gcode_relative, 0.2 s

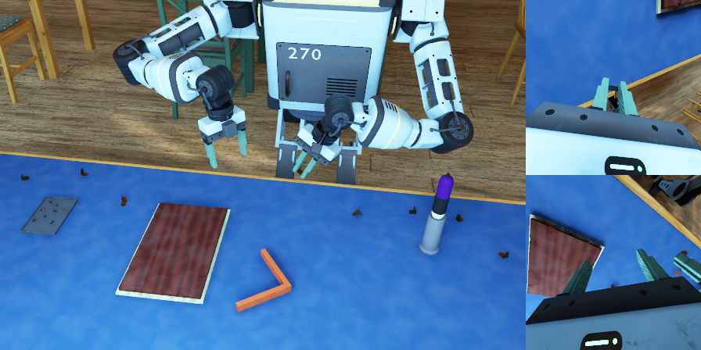R 395 -214 153, 1 12 -99, -69 72 8, 80. L 341 -27 91, 0 -41 -91, -41 -83 38, 18. Base. Camera 1452 56 878, -80 -14 -59, -17 99 0

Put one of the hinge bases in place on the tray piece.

T1 G91 G1 X-7.6 Y20.9 Z5.6 A8.7 B-3.5 C10.3 S40.1
T2 G91 G1 X3.0 Y-7.1 Z6.7 A-1.8 B9.9 C18.2 S0.3
